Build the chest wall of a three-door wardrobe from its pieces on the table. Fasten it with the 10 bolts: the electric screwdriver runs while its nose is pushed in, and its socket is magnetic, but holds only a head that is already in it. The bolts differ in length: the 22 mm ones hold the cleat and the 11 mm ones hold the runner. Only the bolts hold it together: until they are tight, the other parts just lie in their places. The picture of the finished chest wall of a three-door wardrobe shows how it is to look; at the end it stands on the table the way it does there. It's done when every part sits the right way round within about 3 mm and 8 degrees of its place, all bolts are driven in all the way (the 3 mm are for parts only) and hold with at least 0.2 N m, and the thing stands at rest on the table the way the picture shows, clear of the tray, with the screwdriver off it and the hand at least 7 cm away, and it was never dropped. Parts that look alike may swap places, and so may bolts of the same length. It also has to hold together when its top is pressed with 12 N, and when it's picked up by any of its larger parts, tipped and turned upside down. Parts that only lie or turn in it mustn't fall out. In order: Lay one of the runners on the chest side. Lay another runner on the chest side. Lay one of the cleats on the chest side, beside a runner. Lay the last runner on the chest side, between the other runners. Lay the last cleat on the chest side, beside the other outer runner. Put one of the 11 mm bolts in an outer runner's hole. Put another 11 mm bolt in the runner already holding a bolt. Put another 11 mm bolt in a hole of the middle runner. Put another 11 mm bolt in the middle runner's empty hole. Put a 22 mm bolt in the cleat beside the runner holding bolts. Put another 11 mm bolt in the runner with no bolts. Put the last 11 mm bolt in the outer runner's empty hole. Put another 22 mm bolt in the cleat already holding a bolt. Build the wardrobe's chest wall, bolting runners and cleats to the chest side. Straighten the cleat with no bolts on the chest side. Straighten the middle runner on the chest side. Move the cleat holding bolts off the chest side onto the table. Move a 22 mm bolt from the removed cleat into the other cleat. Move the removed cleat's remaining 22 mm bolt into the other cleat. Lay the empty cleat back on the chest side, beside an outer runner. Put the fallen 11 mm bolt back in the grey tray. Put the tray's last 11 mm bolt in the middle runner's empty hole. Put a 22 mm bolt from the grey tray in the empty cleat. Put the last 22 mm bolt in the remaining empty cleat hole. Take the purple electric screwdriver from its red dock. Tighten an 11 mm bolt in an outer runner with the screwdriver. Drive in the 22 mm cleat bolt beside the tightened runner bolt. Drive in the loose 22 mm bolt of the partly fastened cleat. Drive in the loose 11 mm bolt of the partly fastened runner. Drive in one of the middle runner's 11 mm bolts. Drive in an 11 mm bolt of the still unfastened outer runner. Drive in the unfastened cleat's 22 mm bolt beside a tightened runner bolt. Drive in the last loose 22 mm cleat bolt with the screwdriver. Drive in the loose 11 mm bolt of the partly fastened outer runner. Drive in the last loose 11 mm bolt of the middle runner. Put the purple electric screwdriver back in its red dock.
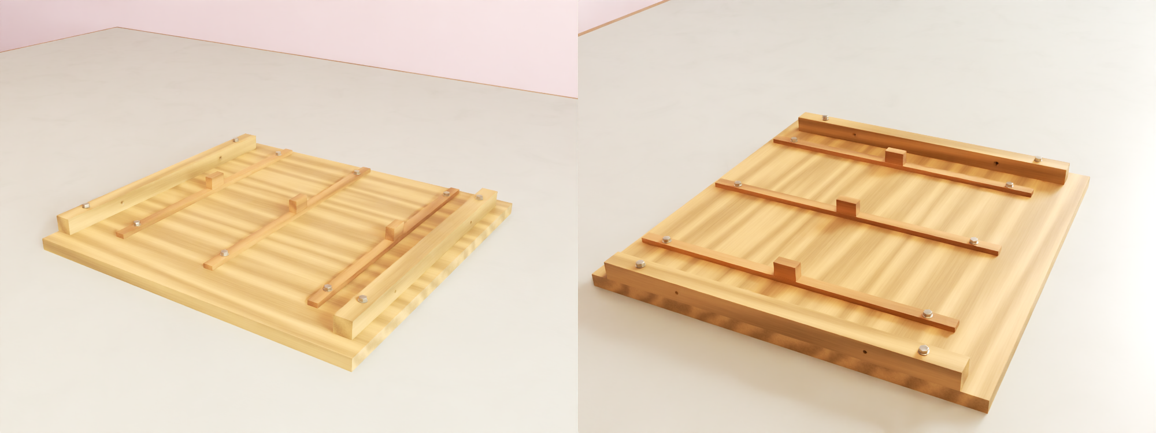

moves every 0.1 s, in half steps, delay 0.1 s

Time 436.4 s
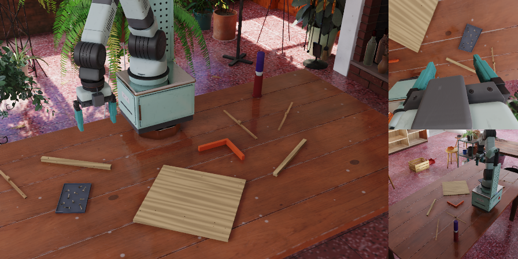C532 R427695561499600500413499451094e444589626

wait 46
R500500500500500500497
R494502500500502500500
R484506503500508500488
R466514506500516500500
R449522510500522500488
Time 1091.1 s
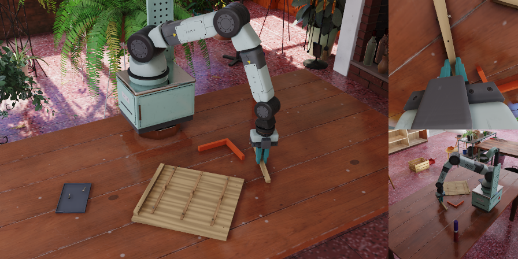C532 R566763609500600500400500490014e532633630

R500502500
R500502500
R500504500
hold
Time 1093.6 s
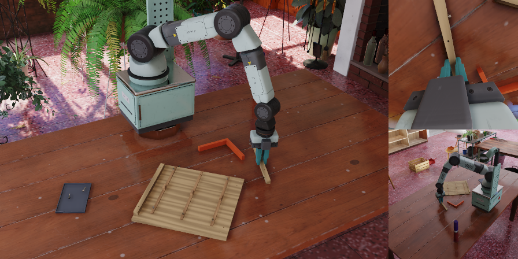C532 R566764609500600500401500490014e533633630

hold
hold
hold
hold
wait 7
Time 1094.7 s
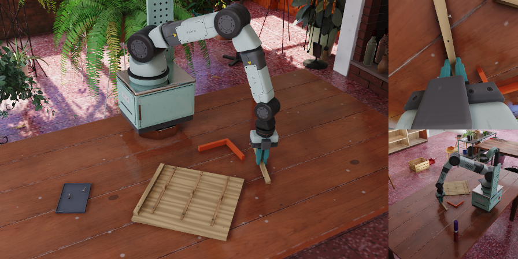C532 R566764609500600499401500490014e533633631

hold
hold
hold
hold
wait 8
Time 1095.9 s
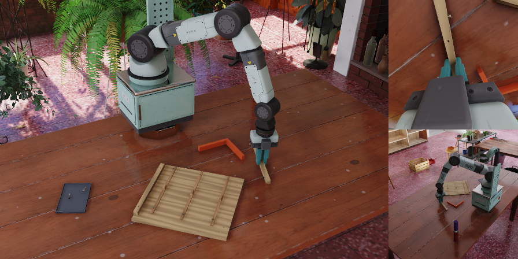C532 R566764609500600499401500490014e533633631

hold
hold
hold
hold
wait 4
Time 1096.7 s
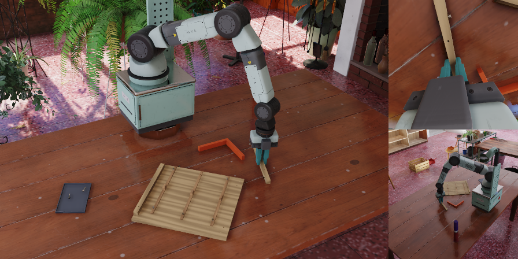C532 R566764609500600499401500490014e533633631

hold
hold
hold
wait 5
R500502502502500500514
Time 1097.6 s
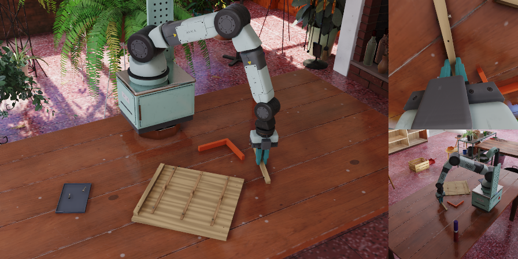C532 R566764609500600499401500490014e533633631

hold
R500500502501500508500
R500496500498500522488
R502494502496500532500
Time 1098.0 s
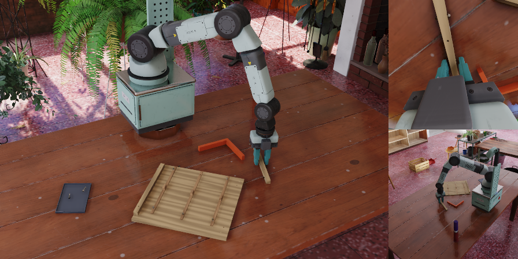C532 R566764609498600500401498490028e533634631

R502494500497500538500
R502496500497500540500
R504498502495500540500
R504500502495500538500
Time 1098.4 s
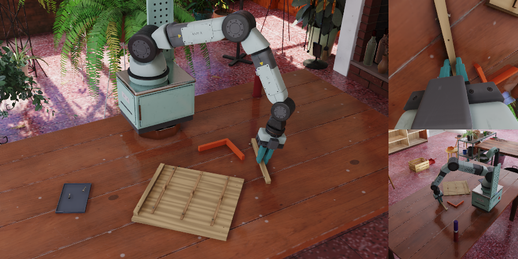C532 R566763609472596497404472490016e540643640

R504502500497500538500
R502502500498500530503
hold
R502500500500500498500
